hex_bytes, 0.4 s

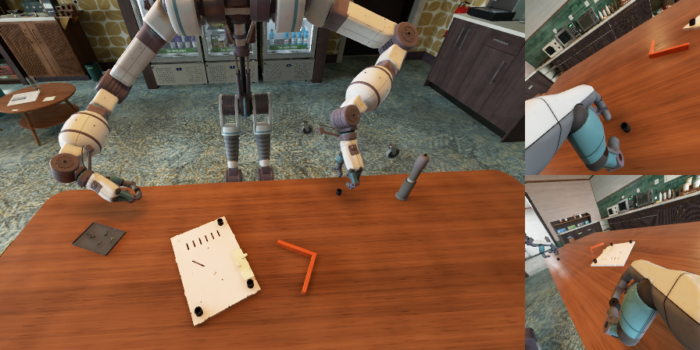R -490 673 628, 60 68 41, 57 0 -82, 6, tips 25 38 133, 27 73 135, 9 56 78. L 320 674 681, 0 100 0, -32 0 95, 23, tips 24 -28 133, 25 -89 135, 9 -54 93. Base. Camera 1487, -1 68 73, 100 2 0

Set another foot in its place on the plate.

911AC77C37ED4FF7E3FFF800800800800800800800800800800800800800800800CD5800800800800800800800800800800800800
